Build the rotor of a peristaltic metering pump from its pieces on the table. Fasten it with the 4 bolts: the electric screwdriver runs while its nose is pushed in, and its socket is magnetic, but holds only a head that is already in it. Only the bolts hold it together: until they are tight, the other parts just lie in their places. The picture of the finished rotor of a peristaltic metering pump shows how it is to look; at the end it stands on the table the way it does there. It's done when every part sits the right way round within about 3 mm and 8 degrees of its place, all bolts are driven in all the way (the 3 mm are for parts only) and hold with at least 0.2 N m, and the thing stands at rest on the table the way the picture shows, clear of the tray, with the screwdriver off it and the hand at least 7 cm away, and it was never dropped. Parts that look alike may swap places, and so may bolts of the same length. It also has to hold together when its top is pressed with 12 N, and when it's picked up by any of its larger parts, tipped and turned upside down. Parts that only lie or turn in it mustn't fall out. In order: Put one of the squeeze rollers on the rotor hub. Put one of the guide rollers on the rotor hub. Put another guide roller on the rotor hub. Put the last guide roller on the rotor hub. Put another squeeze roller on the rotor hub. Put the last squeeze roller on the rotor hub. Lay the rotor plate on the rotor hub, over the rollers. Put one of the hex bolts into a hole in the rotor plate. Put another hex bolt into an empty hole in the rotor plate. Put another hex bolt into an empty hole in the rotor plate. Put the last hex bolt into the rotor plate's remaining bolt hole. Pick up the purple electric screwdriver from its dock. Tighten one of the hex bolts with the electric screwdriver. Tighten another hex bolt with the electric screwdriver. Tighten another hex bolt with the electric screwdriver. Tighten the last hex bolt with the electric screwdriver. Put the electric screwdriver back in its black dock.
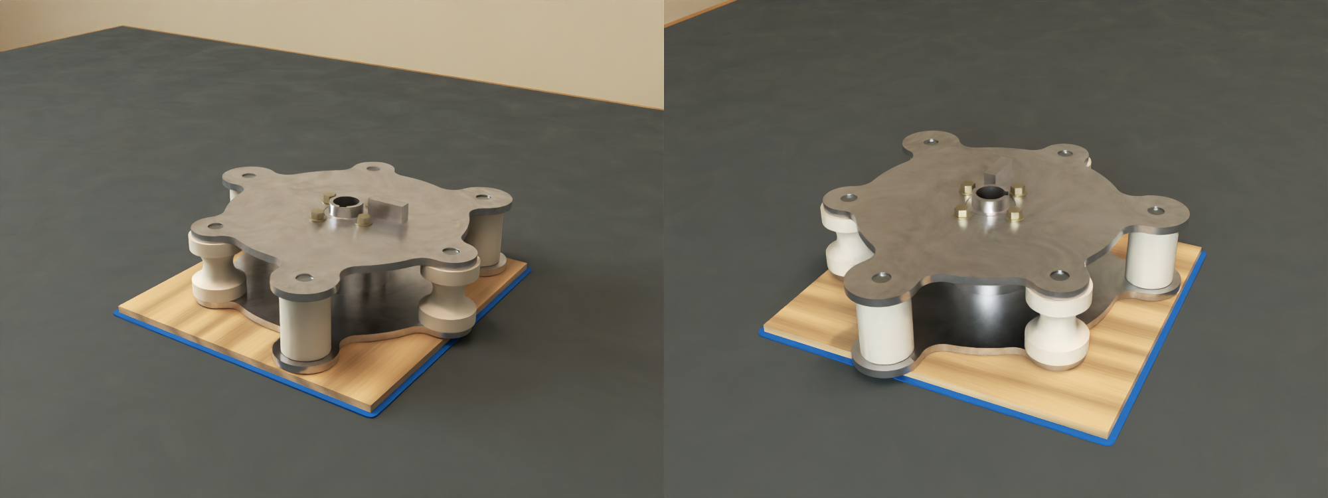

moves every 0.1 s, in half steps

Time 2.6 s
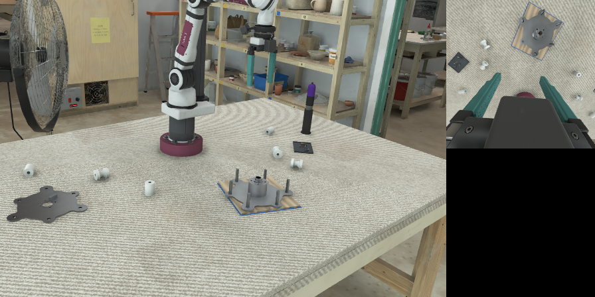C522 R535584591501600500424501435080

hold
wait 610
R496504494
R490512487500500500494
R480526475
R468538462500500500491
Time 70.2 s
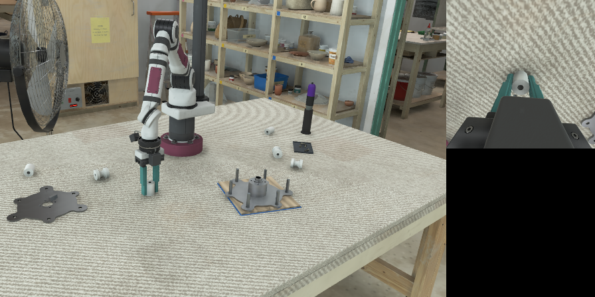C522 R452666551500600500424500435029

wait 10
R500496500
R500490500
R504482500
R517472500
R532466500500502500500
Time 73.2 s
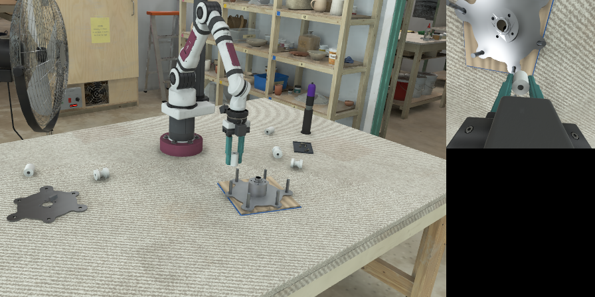C522 R518647574500600499410500456029

R519514516503502499500
R509514505
R502510501500502500500
hold
hold
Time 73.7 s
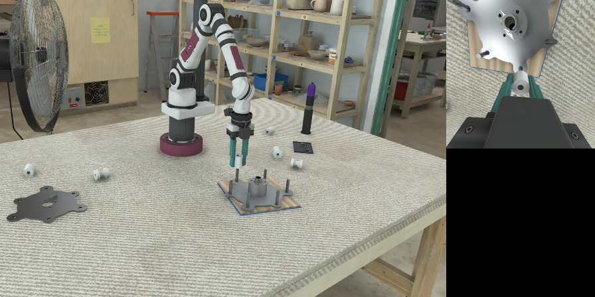C522 R521650576501600500410501457029

hold
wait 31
R500504500
R500508500
R502510501
R502508501
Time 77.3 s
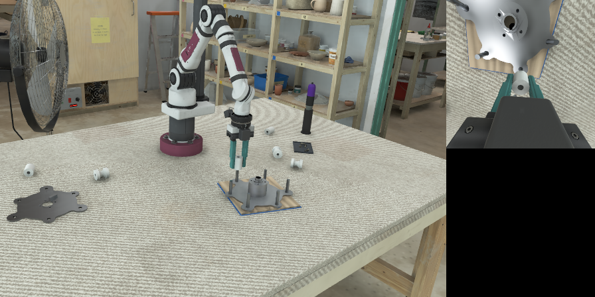C522 R521651576501600500410501457029

R501506498
R501504498
hold
R500502500
R499502502
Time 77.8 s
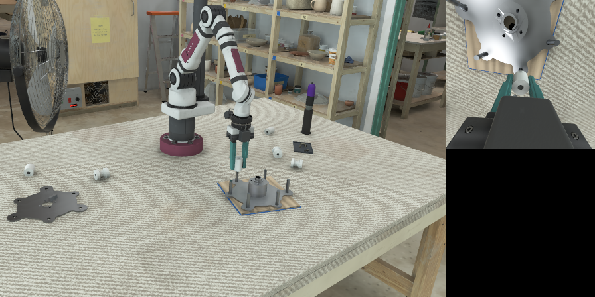C522 R521653576501600500410501457029

R499502502
R500502500
hold
R500504500
R500508500
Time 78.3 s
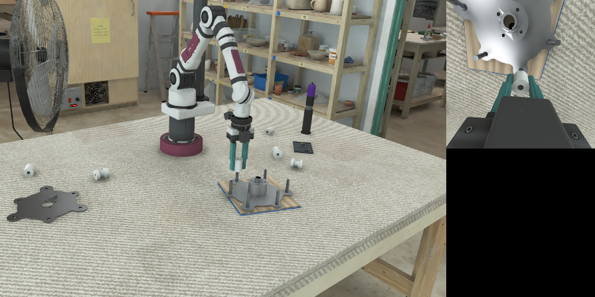C522 R521653576501600500410501457029

R500510500
R500510500
R500510500
R500512500
R500512500
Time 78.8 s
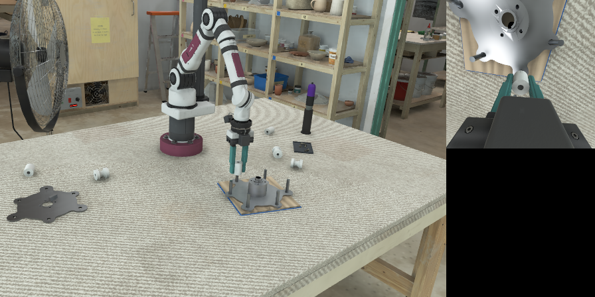C522 R521657576500600500410501457029

R500512500
R500510500
R500510500
R500510500
R500510500
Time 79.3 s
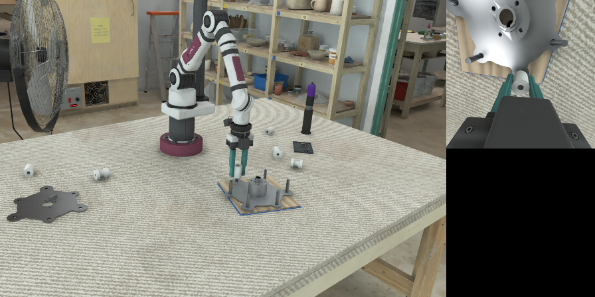C522 R521659576500600500410501457029

R500510500
R500512500
R500512500
R500512500
R500510500
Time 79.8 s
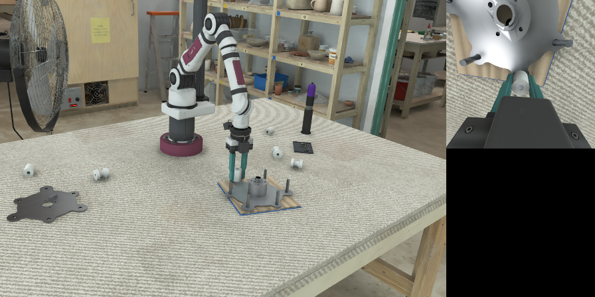C522 R521662576501600500410501457029

R500510500
R500508500
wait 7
R500502500500500500517
hold
hold
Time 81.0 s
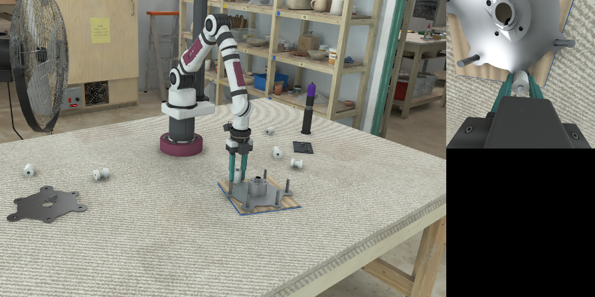C522 R521664576500600500410500457029

hold
hold
hold
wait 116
R500492500
R500482500
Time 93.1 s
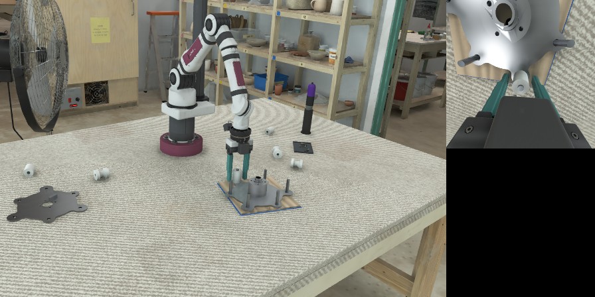C522 R521663576501600500410501457046

R502466501
R503448503501500498504
R512432509503502497500
R525424518508506495500
R545430534516510491500
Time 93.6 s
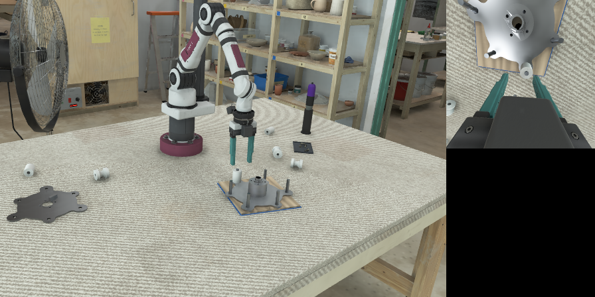C522 R525647578504600503408505460050

R562444550521512489500
R574462563528514489500
R577476573532516489504
R576488581535518492500
R574494586537516497500
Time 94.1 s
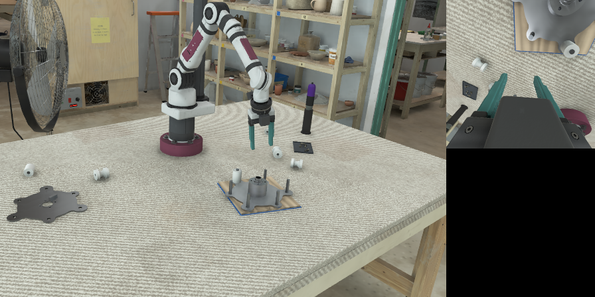C522 R544639597513595527405519476054

R567500588538514502500
R559504591539514504500
R552508593538514508500
R546512593536512512500
R540518591535510516500
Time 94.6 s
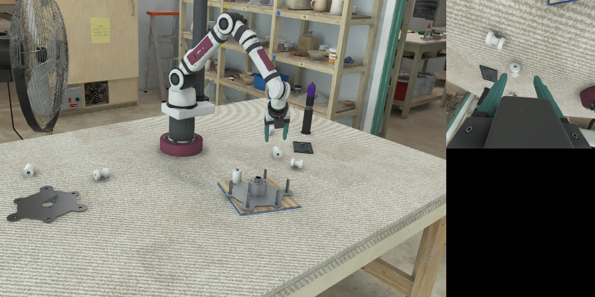C522 R558640621510583554401516493054

R535528587532508517504
R528536577528506517500
R520542564522506515500
R512540546517504511500
R507534526510502506500
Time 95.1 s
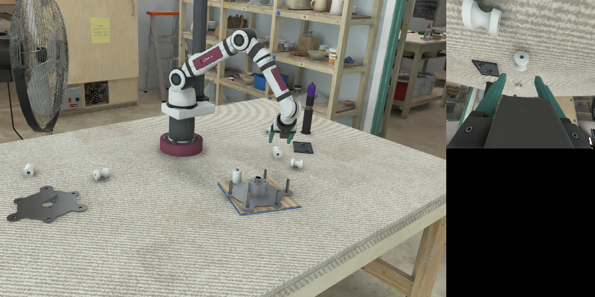C522 R563650638501572570400503499058

R504522512
R500510504502502501503
hold
R500500500500500500496
hold
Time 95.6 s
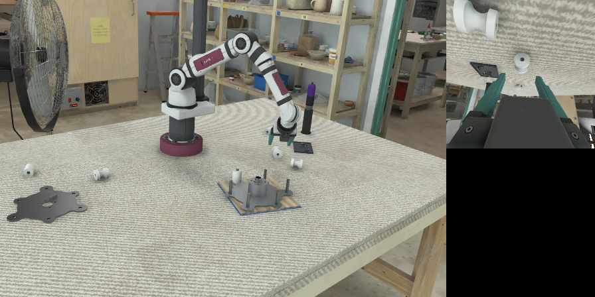C522 R564651639501571571400502500057

hold
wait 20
R500504500
R499510502
R499522504
R500532506
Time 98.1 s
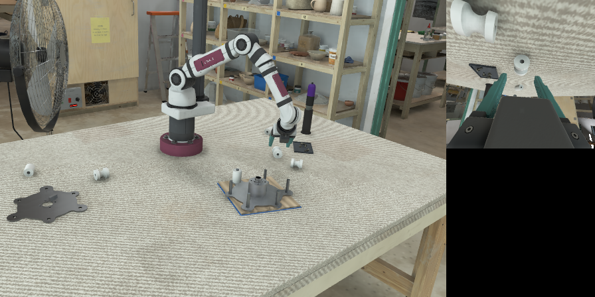C522 R564654639501571571400502500056

R500536506500498500500
R500536506
R500532504
R500528504
R501520503
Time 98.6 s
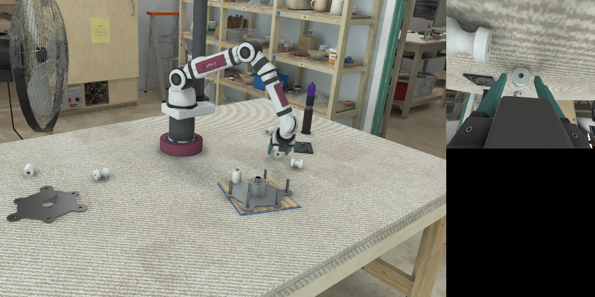C522 R564663641500571571400502499056

R499512502
R499506502
hold
hold
R500498500500500500470
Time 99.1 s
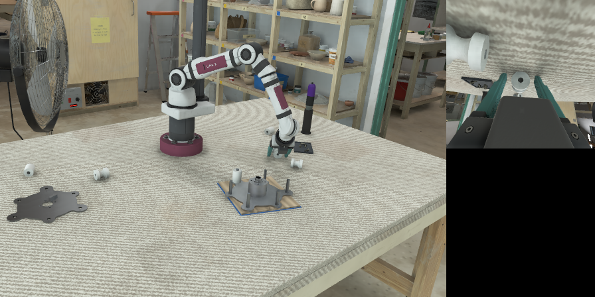C522 R564664641501571571400502499056

hold
hold
hold
hold
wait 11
R500494500
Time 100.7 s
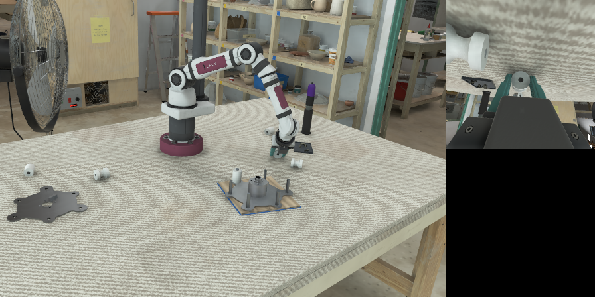C522 R564664641501571571400502499035

R501484498498500499500
R500476494496502500500
R501470487491504501500
R500470478484506502500
R500472468478508502500
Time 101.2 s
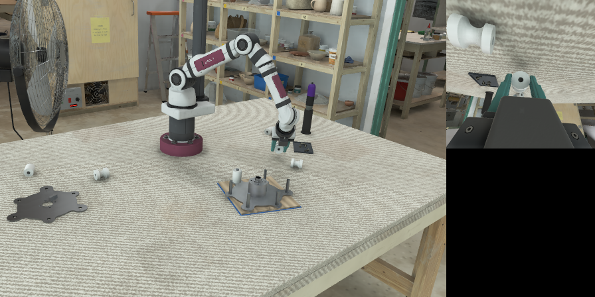C522 R564658638503577564400502502035

R499480459473510504500
R499486452468512505500
R497490447466512506500
R493490446463512507500
R492490448463512507500
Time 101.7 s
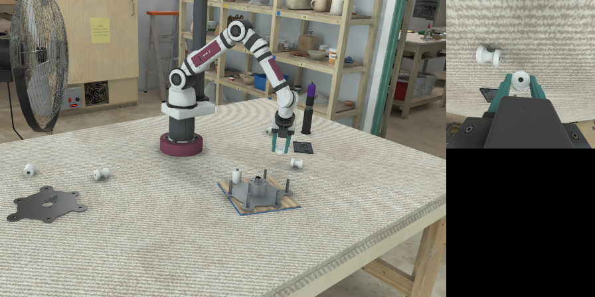C522 R563654624505592538401500513035

R492488448463514507500
R491488445464514510500
R489488446464514510500
R487486446464514510500
R486486447463514512500
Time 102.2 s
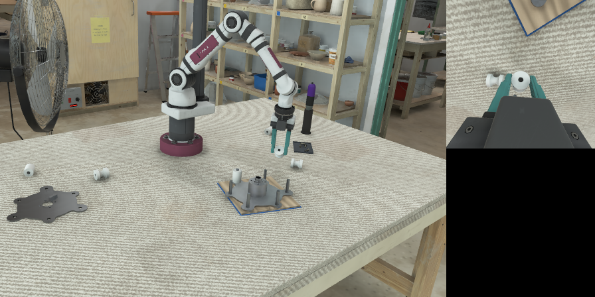C522 R560651609500600507404498527035

R484486447465512512500
R482486446465512512500
R480484447465514514500
R482484448465514514500
R479484449465514514500
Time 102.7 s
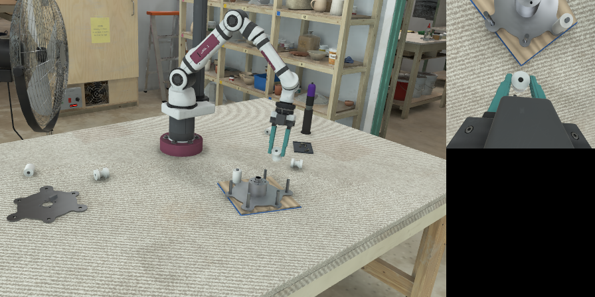C522 R555647595488597478408498539035

R477484448465514514500
R475482449466514517500
R475482449466514517500
R472482451467514519500
R473482453467512519500
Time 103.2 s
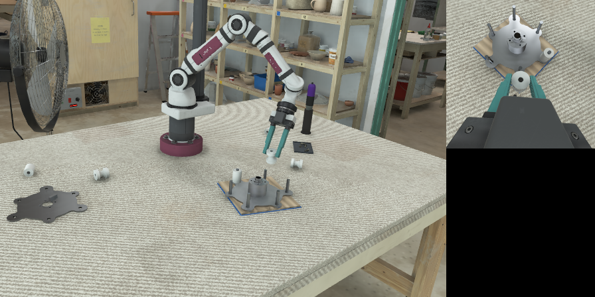C522 R547642581470584454414497551035

R475488458470512516500
R479494466475510514500
R483504476481506510500
R489512485486504508500
R494514493
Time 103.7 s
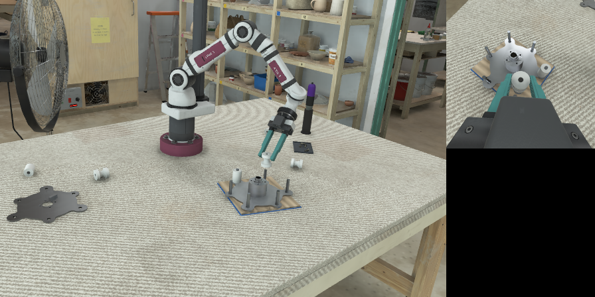C522 R543642574459571443418499557035

R499512497
R500508500
hold
hold
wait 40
R500504500
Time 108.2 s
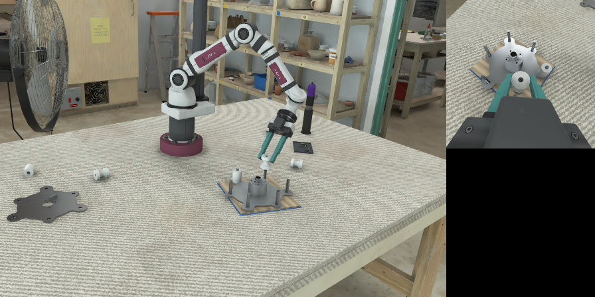C522 R543643574459571442418499557035

R500508500
R501510498
R501510498
R500508500
R500504500
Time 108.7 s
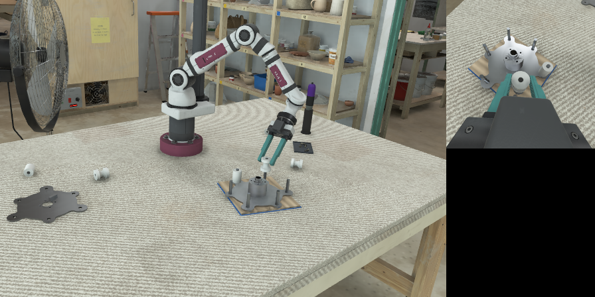C522 R543646574459571442418499557035

hold
R500502500
hold
R500502500
R498502499
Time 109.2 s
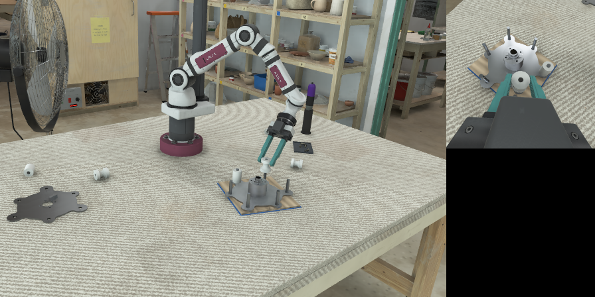C522 R543646574459571442418499557035

R498502499
R498504499
R500508500
R500512500
R500512500
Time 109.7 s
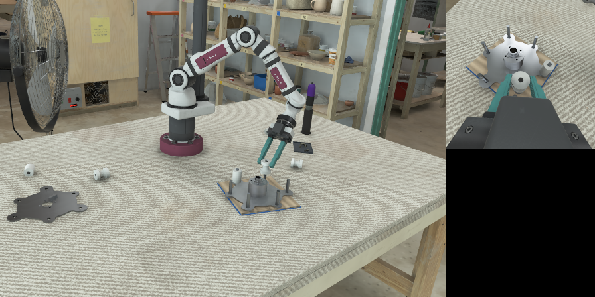C522 R543648574459571443418499557035

R500510500
R500510500
R500512500
R500512500
R500510500
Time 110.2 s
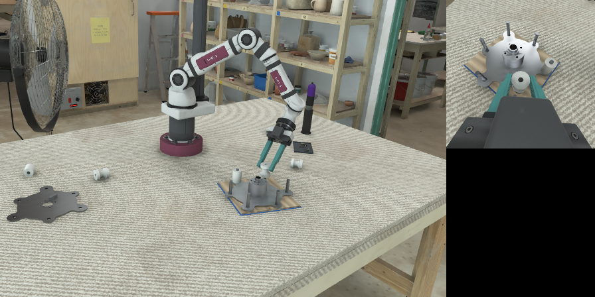C522 R543651574459571442418499557035

R500510500
R500512500
R500512500
R500512500
R500510500
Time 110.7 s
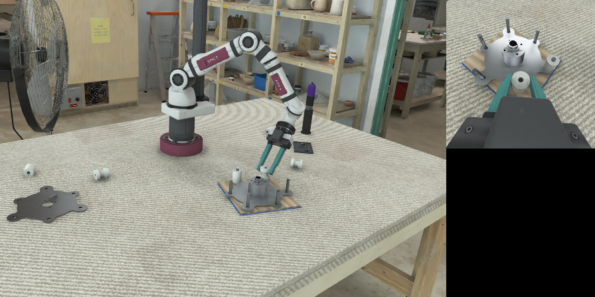C522 R543654574459571442418499557035

R500510500
R500510500
R500510500
R500512500
R500510500
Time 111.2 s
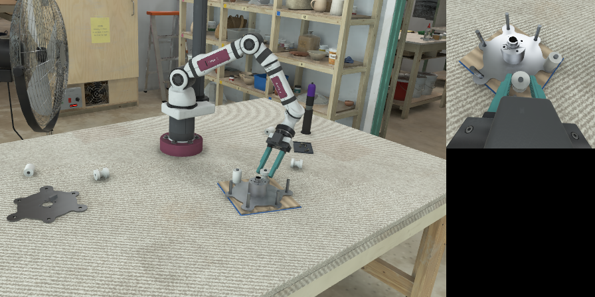C522 R543657574459571442418499557035

hold
hold
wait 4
R498502499500500500517
hold
hold
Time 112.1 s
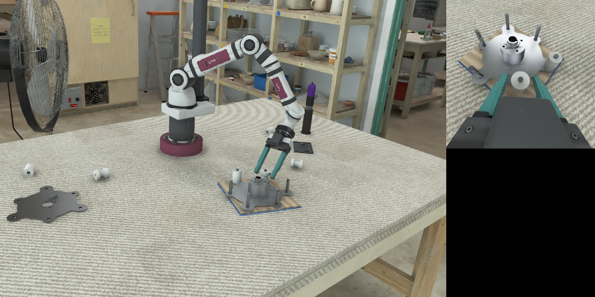C522 R543657574459570442418499557052

hold
hold
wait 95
R500492500
R500480500
R497464497502502501500
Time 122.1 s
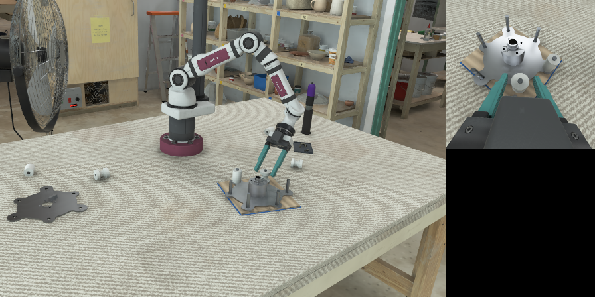C522 R543655574459571442418499557052

R492452493504502501500
R481446484507504503500
R465448474513508505500
R449462461519512507500
R435476451525516508500
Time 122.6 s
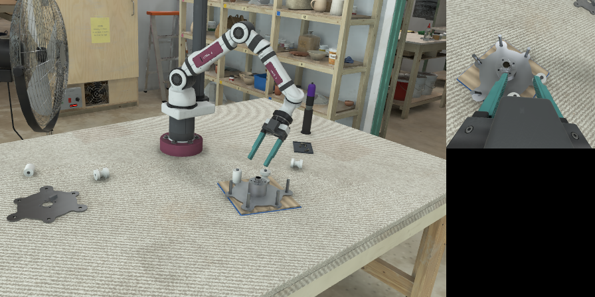C522 R534642567453576454422489562052

R424488447529516507500
R418496447530516505504
R412500451532516502500
R408500456532516500500
R406500461531516497500
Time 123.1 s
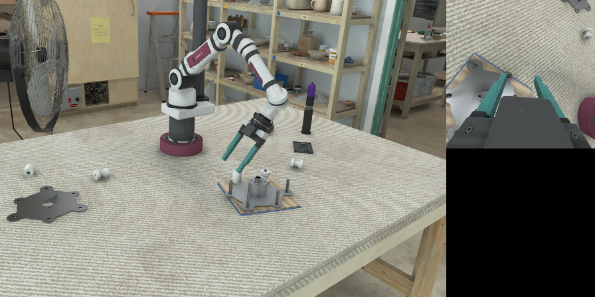C522 R511641555448584486432469566056

R406502466530516494500
R404504471529514492500
R402506475530514490500
R401506479528514487500
R401506485527514485503
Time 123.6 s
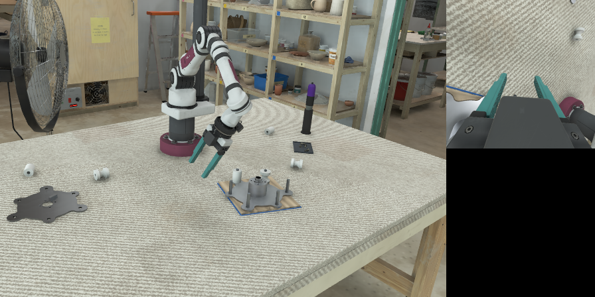C522 R485643549458589516436458564056

R400506491524514482500
R399506495522514481500
R397504499521512478495
R400504504519512477500
R402504509516514474500
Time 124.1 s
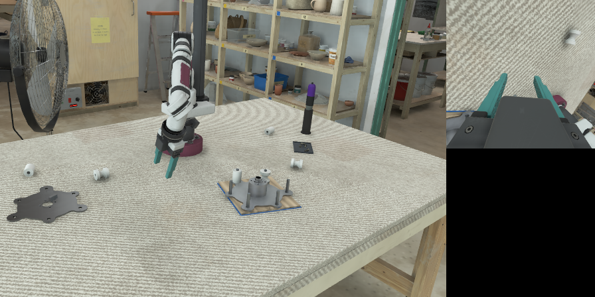C522 R461644549477590536435458564054

R404506514515514473500
R404506521511512472500
R406506526509512471500
R407506529507514471500
R410508534505514472504
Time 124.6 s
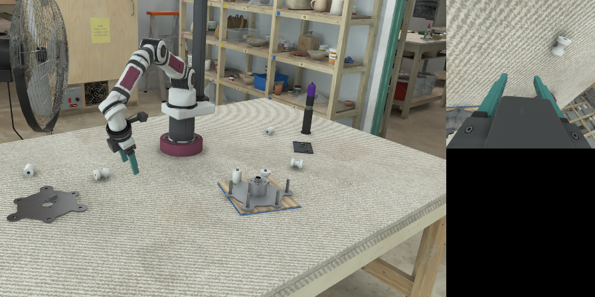C522 R437645555508588546433470568054

R410510538501514470500
R413510541497514469500
R418512545494514470497
R422514547494514472500
R431516544494512476500
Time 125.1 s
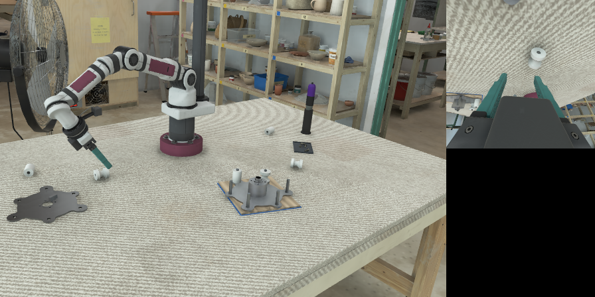C522 R415648566539583540438491578055

R444518539493510480500
R461516530495506485500
R476514518497504492500
R488508508499502497500
hold
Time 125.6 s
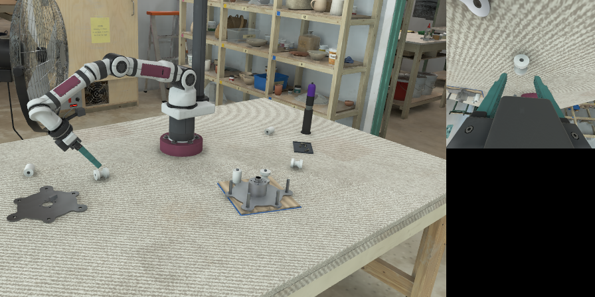C522 R406651573551579534442502581055

hold
hold
hold
R500500500
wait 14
R500504500
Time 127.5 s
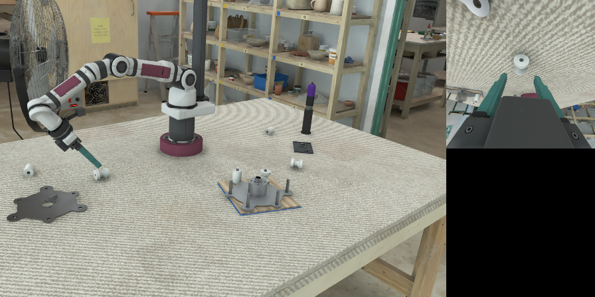C522 R406652573551579534442502581055

R502512501
R504522501
R504532501
R504538501500498500500
R506538502
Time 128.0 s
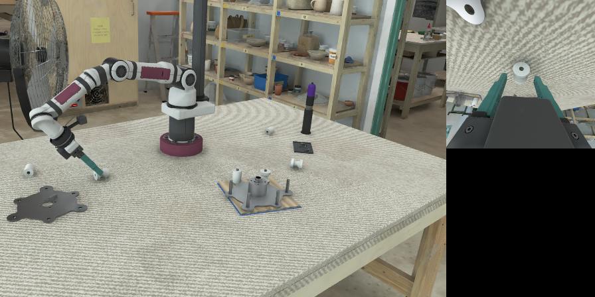C522 R407659573551579535441502581055

R503532503
R501528503
R502520501
R502512501
R499506502
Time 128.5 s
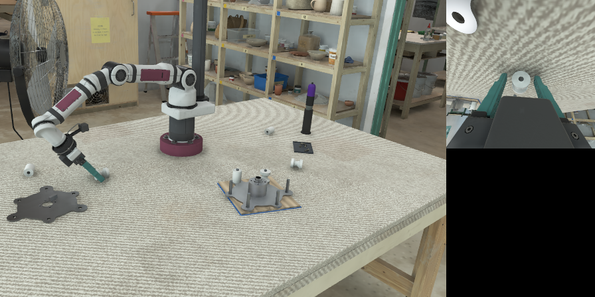C522 R408665574551579535441502581055

hold
R500502500
R500500500500500500471
hold
hold
